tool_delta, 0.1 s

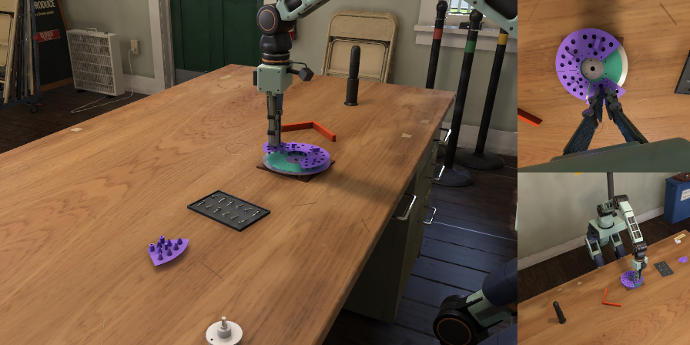R 42 435 1137, 1 100 -1, -32 0 -95, 7. Base. Camera 509, 0 42 91, 100 -1 0

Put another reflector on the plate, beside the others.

R500498508501500498498 B500500500
